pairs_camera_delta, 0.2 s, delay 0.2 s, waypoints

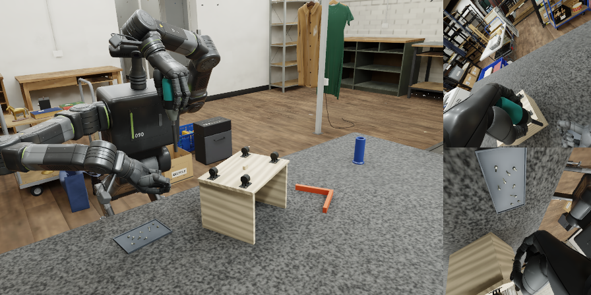R -142 113 992, 98 13 18, -22 47 85, 0, tips 18 39 106, 20 52 108, 7 44 66, -10 42 59, -22 41 54. L -133 -116 914, 5 93 36, -82 -17 55, 29, tips 15 -23 124, 23 -67 125, 6 -67 125, -10 -43 56, -22 -42 51. Base. Camera 600, -4 -93 -35

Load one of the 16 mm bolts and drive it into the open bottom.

R: position x=+18 y=-43 z=-9 rotation rx=+40.2 ry=+26.6 rz=+5.3 thumb thumb_x=+1 thumb_y=+2 thumb_z=+0 index index_x=+0 index_y=-3 index_z=-2 middle middle_x=+0 middle_y=+0 middle_z=+0 ring ring_x=+1 ring_y=-1 ring_z=+0 little little_x=+1 little_y=-2 little_z=+2 | L: position x=+0 y=-1 z=+0 rotation rx=+0.0 ry=+0.1 rz=+0.0 grip=-14 thumb thumb_x=+3 thumb_y=-27 thumb_z=-8 index index_x=-2 index_y=+15 index_z=-5 middle middle_x=+0 middle_y=+12 middle_z=-4 ring ring_x=+0 ring_y=+0 ring_z=+0 little little_x=+1 little_y=+1 little_z=+0 | base forward=+0 left=+0 turn_left=+0.0
